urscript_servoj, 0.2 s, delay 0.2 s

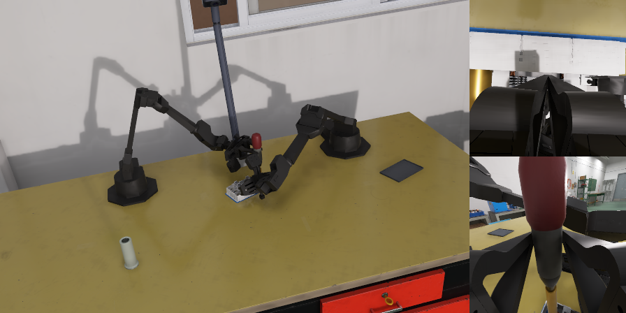R joints 84 20 118 47 -59 151, 242 31 170, 71 71 1, 71 -71 -1, 31. L joints 50 57 55 58 95 -118, 251 -30 39, -83 -33 -46, 37 -93 1, 0. Camera 1875 -343 1095, -86 15 -49, 23 97 -10
servoj([1.4653, 0.3438, 2.0591, 0.8231, -1.0274, 2.6311]) # right
rq_move(135) # right
servoj([0.8776, 0.9935, 0.9515, 1.0144, 1.6607, -2.0572]) # left
rq_move(255) # left

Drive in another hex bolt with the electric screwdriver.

servoj([1.4690, 0.3334, 2.0565, 0.8237, -1.0263, 2.6113]) # right
rq_move(175) # right
